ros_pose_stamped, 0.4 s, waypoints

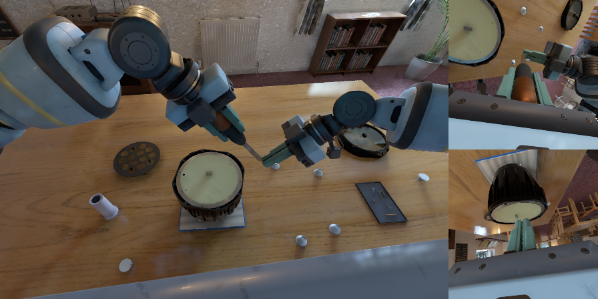R 429 -155 242, 0 72 -70, -100 0 0, 2. L 427 -57 360, 1 -58 -82, 0 -82 58, 30. Base. Camera 150 -9 625, 65 -8 -75, -12 -99 0
right_pose: {position: {x: 0.4293, y: -0.1547, z: 0.2416}, orientation: {x: -0.652, y: 0.651, z: 0.274, w: 0.276}}
right_gripper: {position: 0.0018}
left_pose: {position: {x: 0.4273, y: -0.0571, z: 0.3600}, orientation: {x: 0.953, y: 0.003, z: 0.007, w: 0.302}}
left_gripper: {position: 0.0302}
base: {forward: 0.0000, left: 0.0000, turn_left: 0.000}

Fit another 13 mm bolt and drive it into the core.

right_pose: {position: {x: 0.4290, y: -0.1504, z: 0.2452}, orientation: {x: -0.652, y: 0.651, z: 0.275, w: 0.275}}
right_gripper: {position: 0.0001}
left_pose: {position: {x: 0.4271, y: -0.0570, z: 0.3589}, orientation: {x: 0.953, y: 0.003, z: 0.005, w: 0.302}}
left_gripper: {position: 0.0000}
